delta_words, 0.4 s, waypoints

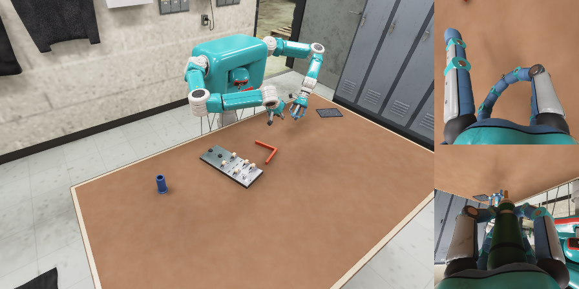R 301 650 1023, 40 71 58, -47 -38 80, 27, tips 0 -21 121, 22 0 122, 0 19 123, -19 0 122. L 463 819 1217, -35 81 -48, -85 -6 52, 0, tips 0 6 110, 82 0 120, 0 -5 110, -76 0 122. Base. Camera 895, 0 65 76, 100 0 0

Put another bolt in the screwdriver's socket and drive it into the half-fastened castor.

R right 27 up 1 away 16 tipaway 6 cw 5 tipleft 1 close 14t500530479i457499463m500457462r541499464 L left 32 up 4 near 16 tipnear 9 cw 14 tipright 6t500495497i503500498m500509494r500500500 B500500500
